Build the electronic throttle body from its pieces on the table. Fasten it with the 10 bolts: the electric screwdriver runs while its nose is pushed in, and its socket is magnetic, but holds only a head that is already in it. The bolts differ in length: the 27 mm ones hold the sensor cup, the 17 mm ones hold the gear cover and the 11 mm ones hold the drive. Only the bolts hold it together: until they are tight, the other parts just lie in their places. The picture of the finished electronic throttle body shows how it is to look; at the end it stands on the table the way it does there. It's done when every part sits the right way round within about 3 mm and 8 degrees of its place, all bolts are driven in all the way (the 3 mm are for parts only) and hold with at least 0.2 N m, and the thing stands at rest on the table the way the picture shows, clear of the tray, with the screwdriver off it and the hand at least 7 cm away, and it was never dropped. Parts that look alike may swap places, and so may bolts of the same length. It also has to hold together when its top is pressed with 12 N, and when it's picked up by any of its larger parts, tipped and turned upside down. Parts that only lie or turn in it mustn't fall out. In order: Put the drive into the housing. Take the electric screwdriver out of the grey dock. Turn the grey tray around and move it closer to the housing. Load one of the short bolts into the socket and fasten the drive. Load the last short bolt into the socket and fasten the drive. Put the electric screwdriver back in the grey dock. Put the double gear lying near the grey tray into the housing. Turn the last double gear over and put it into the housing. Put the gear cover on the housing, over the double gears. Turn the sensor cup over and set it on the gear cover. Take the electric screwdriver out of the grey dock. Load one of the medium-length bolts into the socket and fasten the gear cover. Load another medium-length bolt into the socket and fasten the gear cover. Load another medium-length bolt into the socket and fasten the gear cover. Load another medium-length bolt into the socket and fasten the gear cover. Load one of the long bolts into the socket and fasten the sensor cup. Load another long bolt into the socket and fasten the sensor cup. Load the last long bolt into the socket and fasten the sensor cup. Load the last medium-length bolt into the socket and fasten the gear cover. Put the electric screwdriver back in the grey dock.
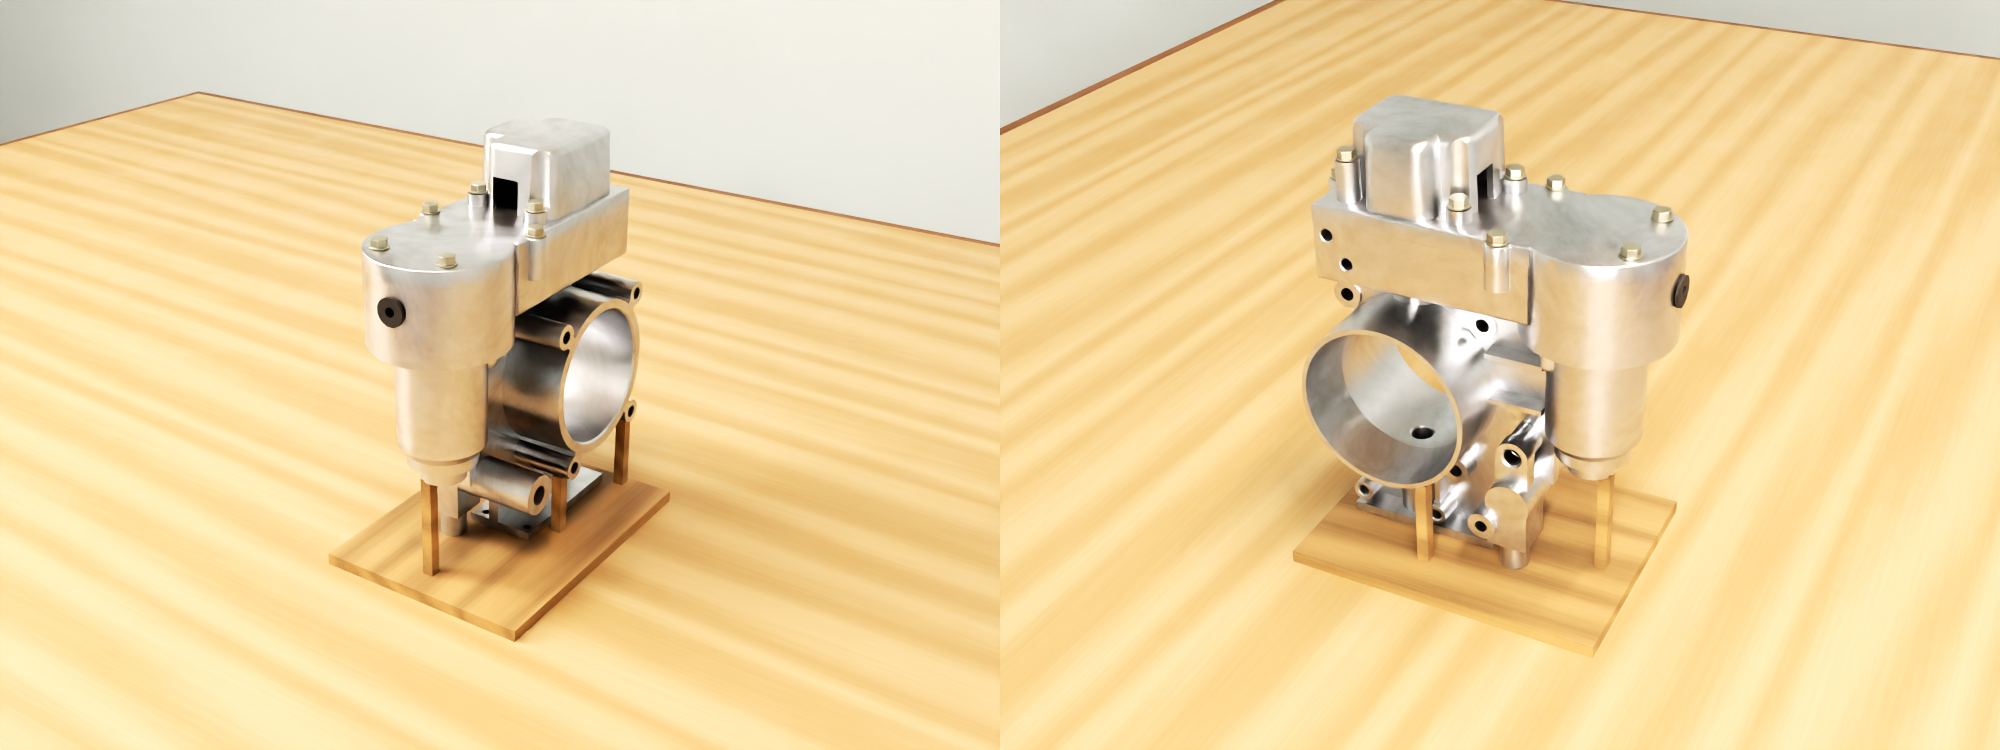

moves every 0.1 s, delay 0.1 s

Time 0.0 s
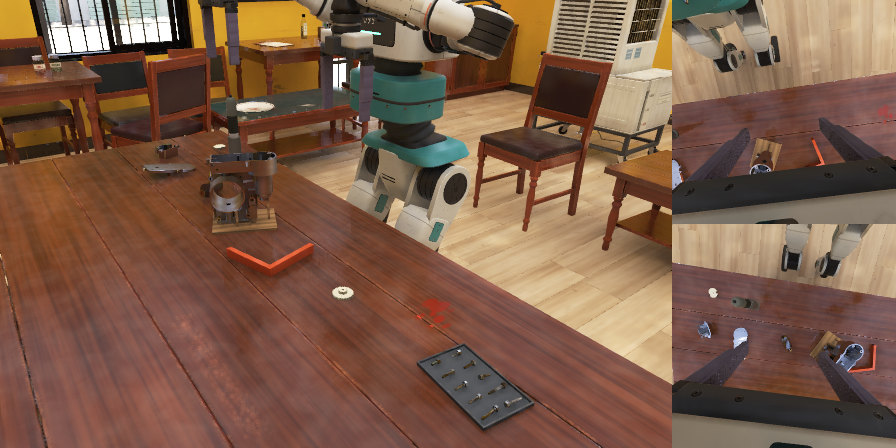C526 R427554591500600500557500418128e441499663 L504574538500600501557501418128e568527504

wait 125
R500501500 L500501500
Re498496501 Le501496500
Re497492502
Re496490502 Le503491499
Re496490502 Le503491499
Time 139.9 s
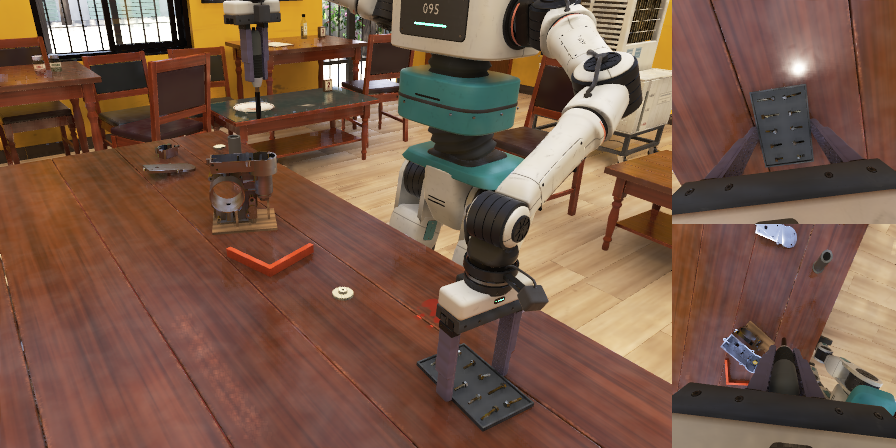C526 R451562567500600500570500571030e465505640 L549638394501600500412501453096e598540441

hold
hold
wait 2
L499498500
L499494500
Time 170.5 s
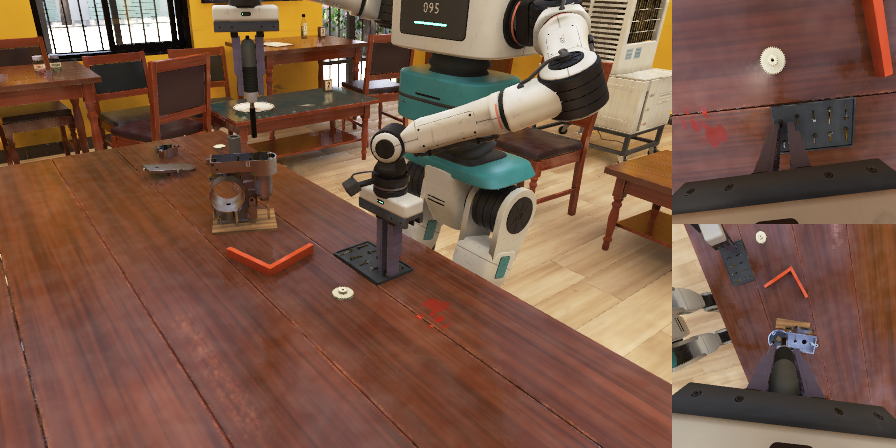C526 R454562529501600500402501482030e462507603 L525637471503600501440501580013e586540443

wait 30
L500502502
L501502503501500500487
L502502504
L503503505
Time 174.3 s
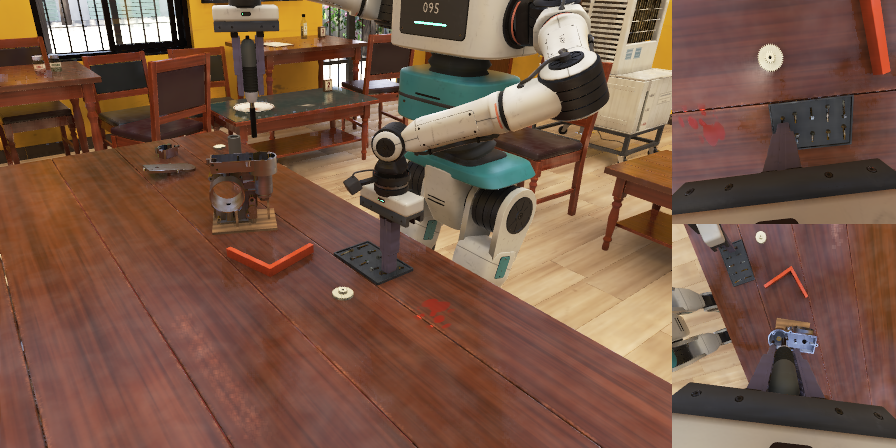C526 R454562529501600500402501482030e462507603 L526637473503600502440501580000e586540443

hold
hold
hold
hold
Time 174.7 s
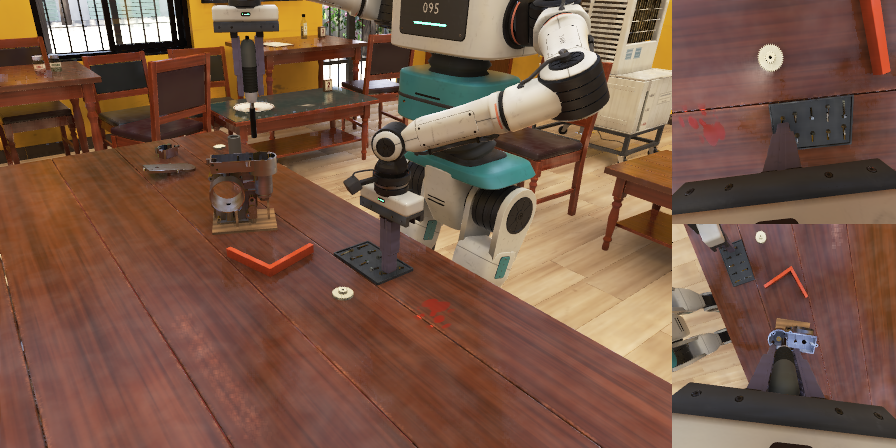C526 R454562529501600500402501482030e462507603 L526637473503600501440501580000e587540443

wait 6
L500498499
L500495498500500500514
L500491498500500500509
L501490498501500500513
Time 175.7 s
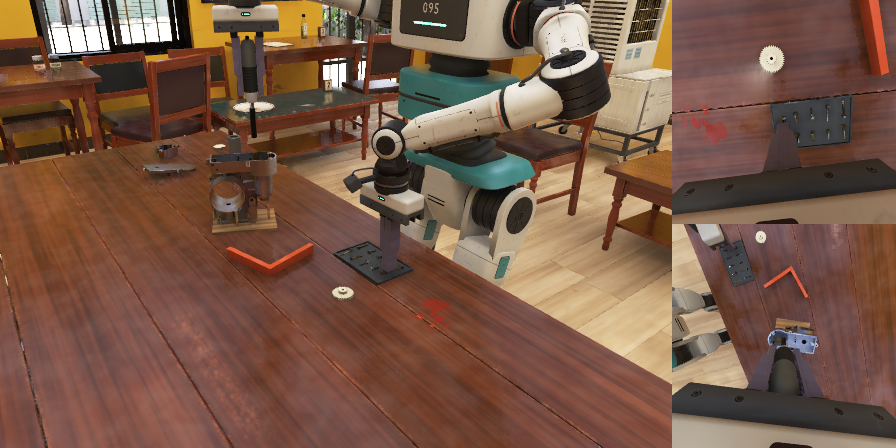C526 R454562529501600500402501482030e462507603 L526635472503600501440501580000e587539443

L501492497
L501495496
hold
hold
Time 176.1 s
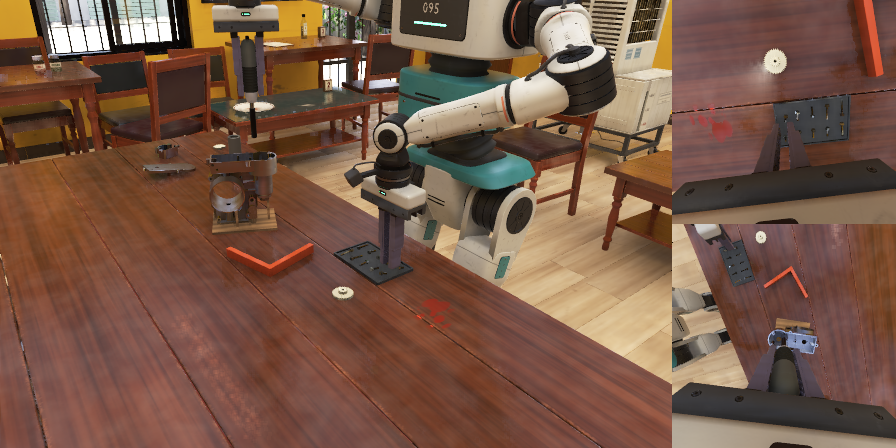C526 R454562529501600500402501482030e462507603 L526632471503600502440500580013e588538442

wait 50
L500499500500500500496
hold
hold
L500500500500500500506
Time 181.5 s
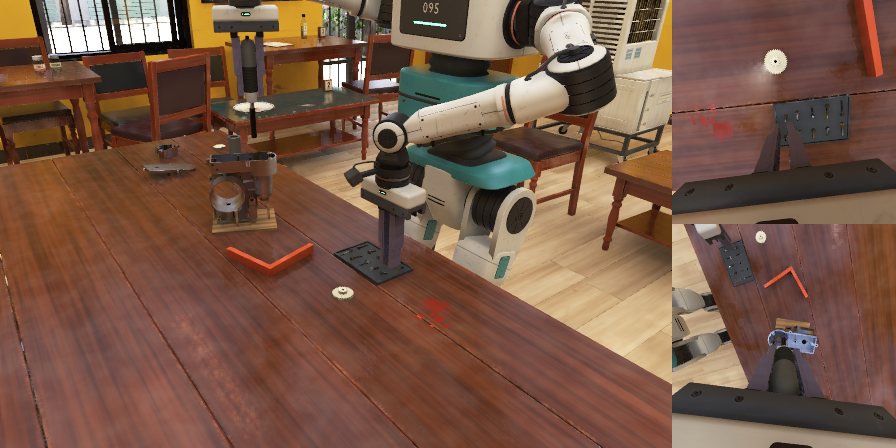C526 R454562529501600500402501482030e462507603 L526632471503600502440500580013e588537442

hold
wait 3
L501501500500501500500
L500503501500505500500
L500506501500510500500
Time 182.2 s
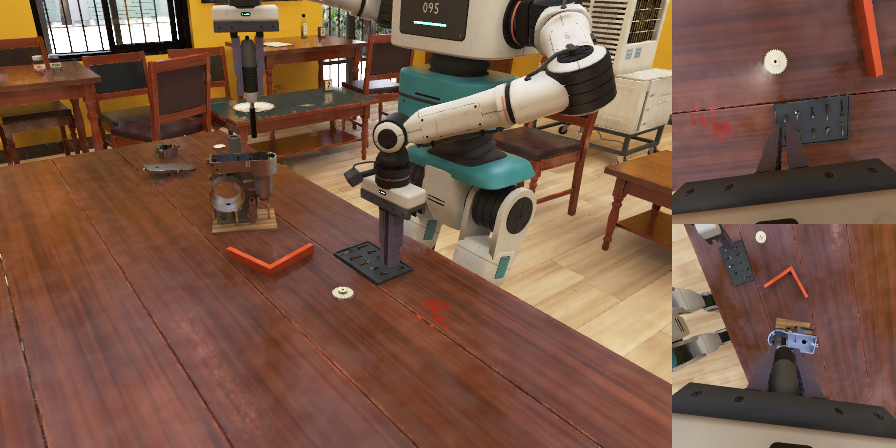C526 R454562529501600500402501482030e462507603 L526632471503600502440500580009e588537442

L499509502500514500500
L499510503500514500500
L499508502499509500500
L499505501
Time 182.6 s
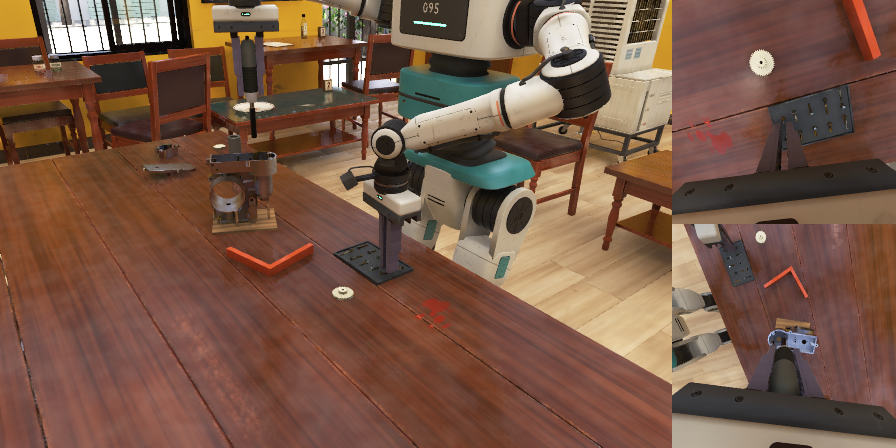C526 R454562529501600500402501482030e462507603 L526636472504600502456500590009e587539443

hold
L500501501
L500502502
L499502502
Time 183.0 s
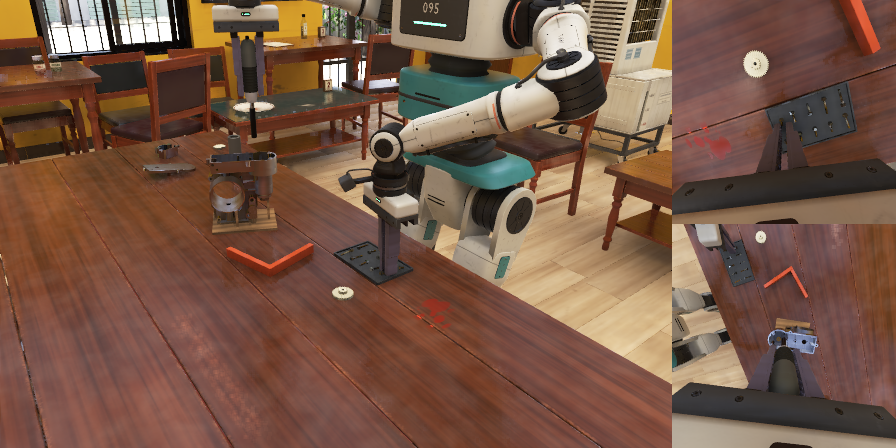C526 R454562529501600500402501482030e462507603 L525637472504600501458501591009e586540443

hold
L500500500
hold
hold
hold
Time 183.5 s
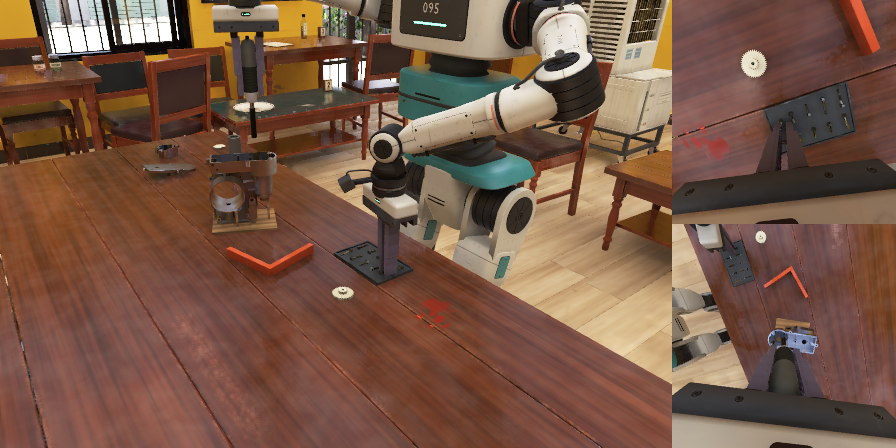C526 R454562529501600500402501482030e462507603 L525638473504600501458501591009e585540444

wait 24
L500500500500500500491
hold
L501501499
hold
hold
hold
hold
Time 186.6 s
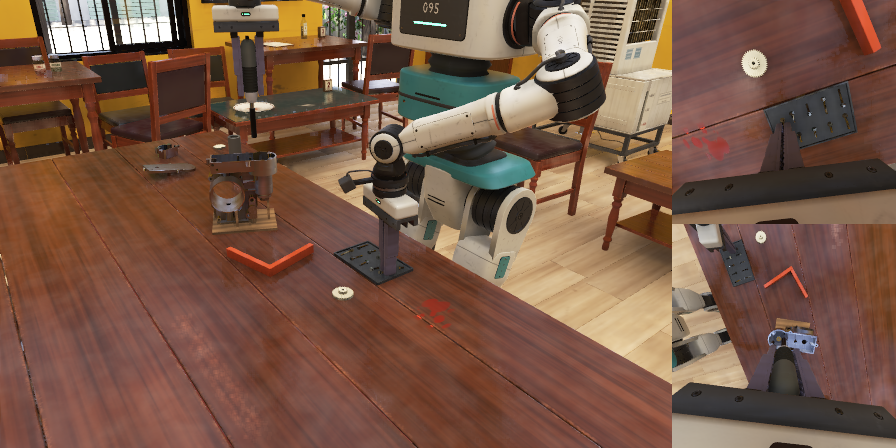C526 R454562529501600500402501482030e462507603 L525638473504600501458501591002e585540444

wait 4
L500500500
R501499500 L500498500
R505498498500501500500 L498493501501501501500
R511496495500502500500 L496487503502502502500
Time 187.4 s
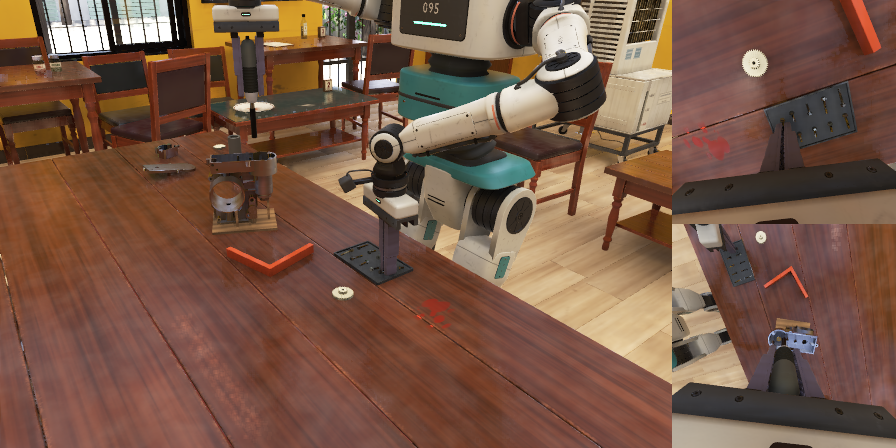C526 R454562529501600500402501483030e462507603 L525637473504600501459500591003e586540444

R521492489500504500500 L492482508506507505500
R530489483500506500500 L486478513509512508500
R537488479500507500500 L480477518512517512500
R540488478500507500500 L474477524514520515500
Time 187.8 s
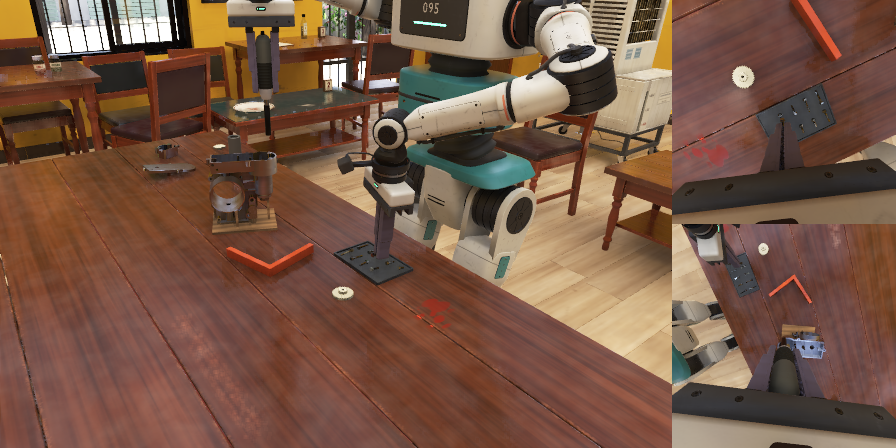C526 R464559523501600500401501490030e463505598 L520629477495599512472487595003e589537442

R535491480500506500500 L472477525514521517500
R527495484500505500500 L471476525513521520500e508502499
R517500491500504500500 L471475525512521522500
R508503496 L471474525511520523500
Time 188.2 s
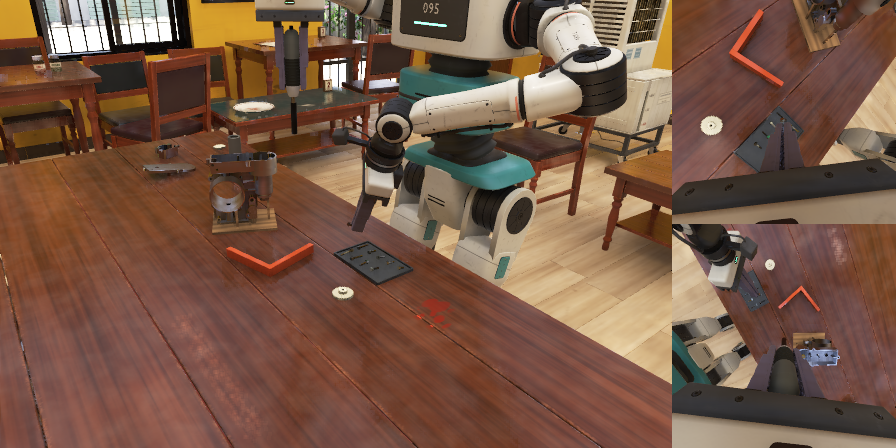C526 R478556515500600501400500499030e467501588 L508618488476590536510465593003e593538441

L472474525510519524500
R500501500 L473474525509518525500
L474474525509517526500
L473475524508515527500
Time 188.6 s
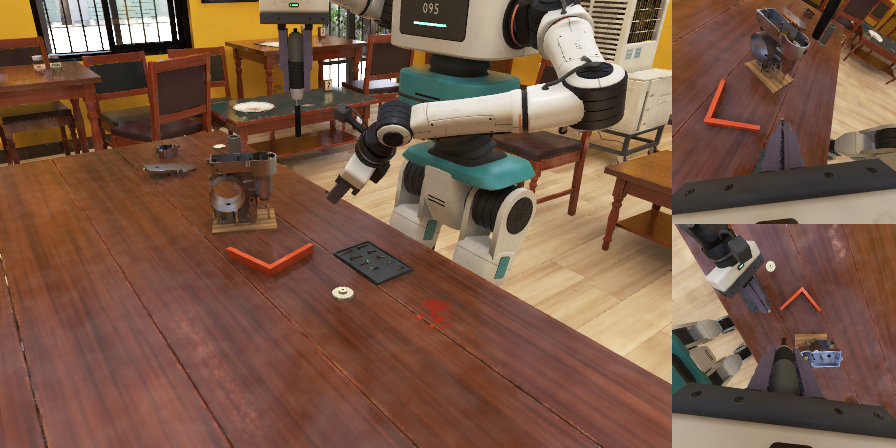C526 R479557514500600500400500500030e468502587 L496607499460571558549463579003e594543442

L473474522506513529500
L475473521505512530500
L478474519505510528500
L481477518504507525500
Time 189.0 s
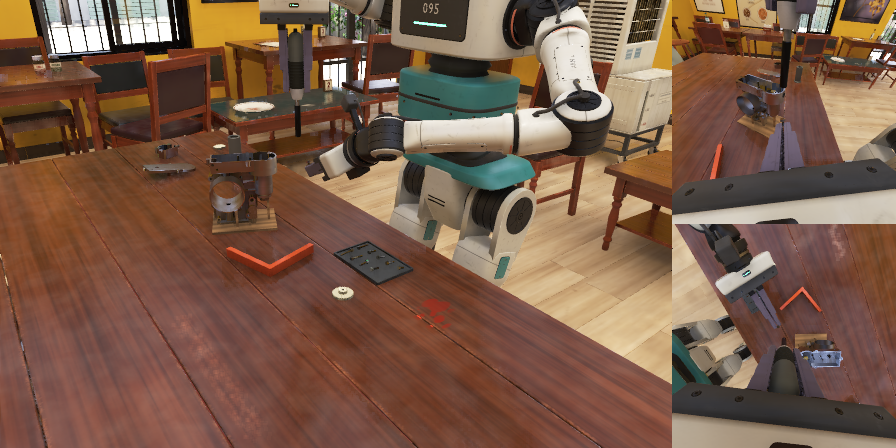C526 R479557514500600500400500500030e468502587 L485595509448544573575483564003e593554446

L486484513503505519500
L491490508502503512500
L496495504501501506500
L499499502
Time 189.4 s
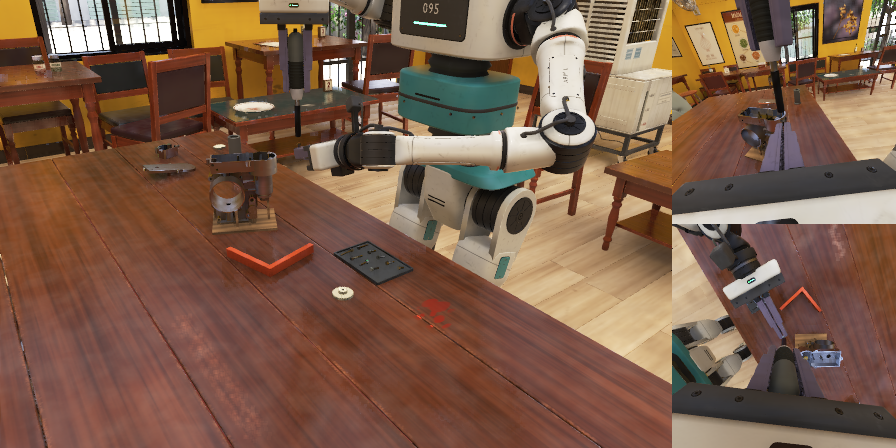C526 R479557514500600500400500500030e468502587 L479589514444527579581500558003e591564452

hold
hold
hold
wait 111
R500500500500506500500
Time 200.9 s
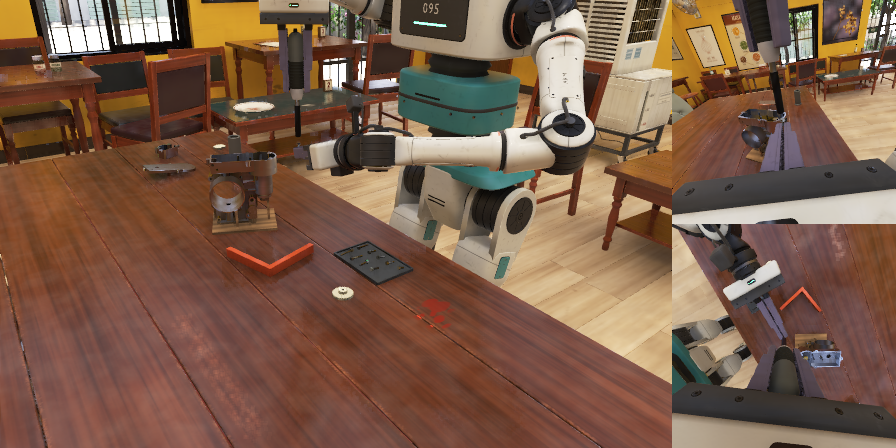C526 R479557514500600500400500500030e468502587 L479589514444527578581500558003e591564452

R500503501500526500500
R500506501500545499500
R500506500500553499500
R500504500500549500500
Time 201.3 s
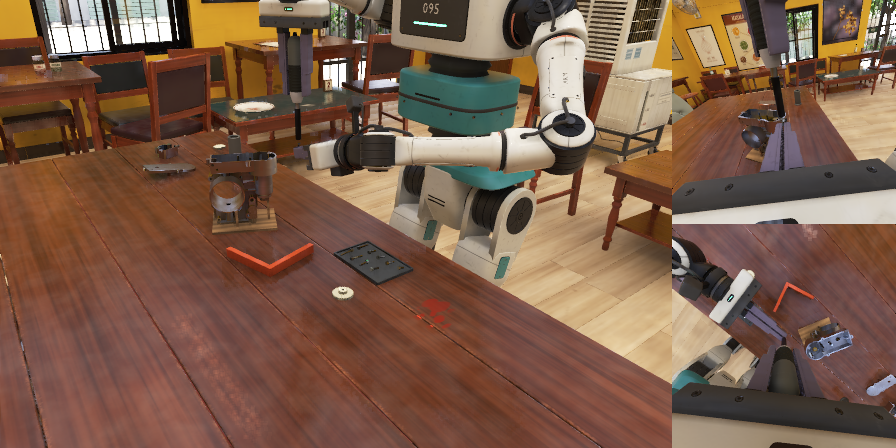C526 R479559514501600500411501546030e467502588 L479589514444527578581500558003e591564452

R500503500500529501500e501494502
R500502500500504500500
R500501501500475500500
R500500501500454500500
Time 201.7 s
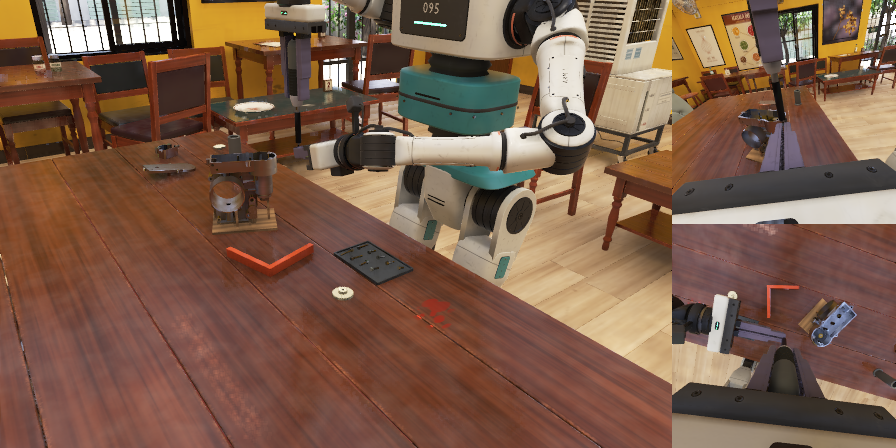C526 R479561514501600500427501568030e467500588 L479589514444527578581500558003e591564452

R500500501500447500500
R500501501500446500500
R500501500500446500500 L500499499
R500500500501446500500
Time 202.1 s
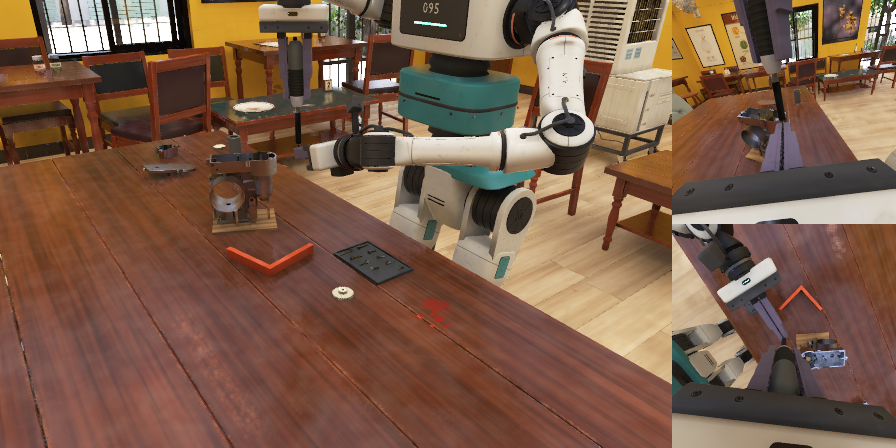C526 R479561514501600500400501494030e467503588 L479589514444527578581500558002e591564452

R501501500501445501500
R501500500501450500500
R500500500500471500500
R500500500500491500500
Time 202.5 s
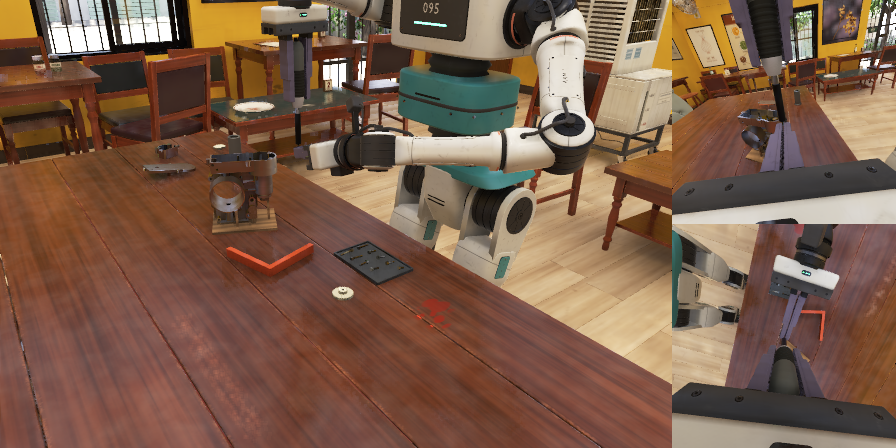C526 R479561514500600501431501428030e466506587 L479589514444527578581500558002e591564452

hold
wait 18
L500500500500500500514
hold
hold
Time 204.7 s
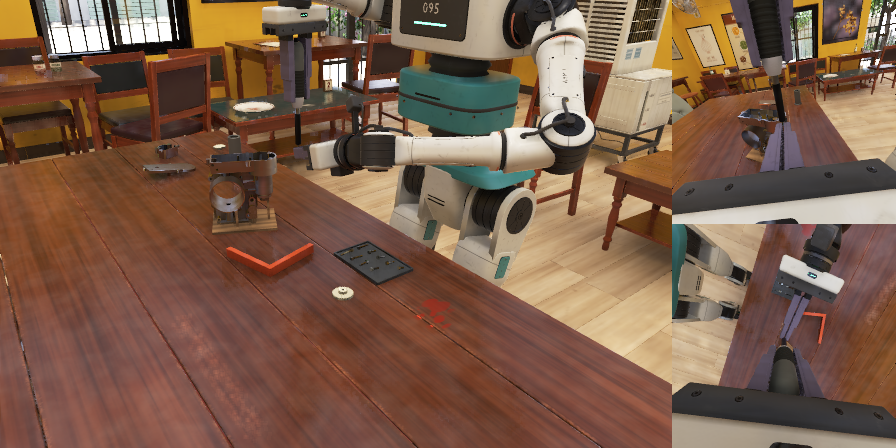C526 R479561514500600501433500426030e466506587 L479589514444527578581500558003e591564452

hold
hold
hold
L501500500
R498497501500501500500 L503499497
